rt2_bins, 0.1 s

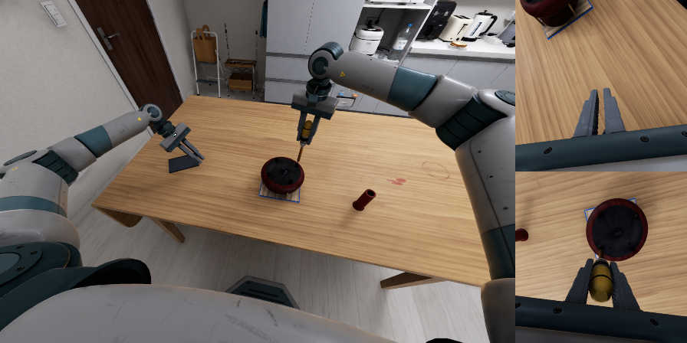R 653 -55 1013, 1 0 -100, 35 94 0, 29. L 611 387 850, 0 -56 -83, -93 31 -21, 10. Base. Camera 131 17 1437, 61 13 -78, 20 -98 0

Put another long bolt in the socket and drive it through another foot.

0 128 127 128 128 128 128 216 135 144 125 144 126 122 235 128 128 128
